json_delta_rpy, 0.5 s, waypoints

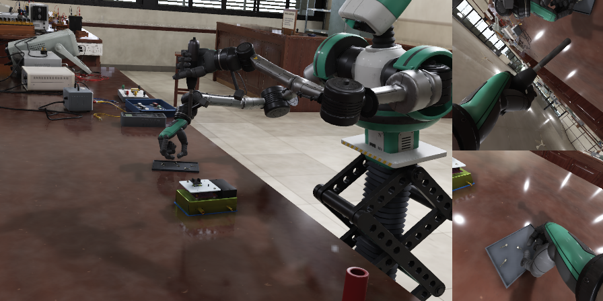R 579 -296 20, -12 31 -94, 97 26 -4, 1, tips 17 35 107, 18 59 108, 7 43 74, -10 40 66, -21 39 59. L 653 -156 330, 99 -7 -10, 9 97 21, 0, tips 36 -63 103, 20 -36 70, 5 -35 70, -9 -30 67, -21 -29 66. Base. Camera 1106 1400 540, -37 -89 -26, -93 36 8

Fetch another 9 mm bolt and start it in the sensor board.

{"right": {"position": {"x": -0.3, "y": 1.2, "z": -0.2}, "grip": 0.02, "thumb": {"thumb_x": -0.1, "thumb_y": 0.1, "thumb_z": 0.0}, "index": {"index_x": 0.1, "index_y": -0.1, "index_z": -0.2}, "middle": {"middle_x": -0.1, "middle_y": 0.3, "middle_z": -0.6}, "ring": {"ring_x": 0.0, "ring_y": 0.3, "ring_z": 0.1}, "little": {"little_x": 0.1, "little_y": 0.2, "little_z": 0.0}}, "left": {"position": {"x": -0.2, "y": -3.8, "z": 2.5}, "rotation": {"roll": -0.1, "pitch": 0.3, "yaw": -0.2}, "thumb": {"thumb_x": -1.2, "thumb_y": -2.4, "thumb_z": -1.2}, "index": {"index_x": 1.0, "index_y": -7.0, "index_z": -14.0}, "middle": {"middle_x": 0.2, "middle_y": -9.9, "middle_z": -14.5}, "ring": {"ring_x": -1.4, "ring_y": -10.0, "ring_z": -16.7}, "little": {"little_x": -1.0, "little_y": -13.0, "little_z": -18.0}}}
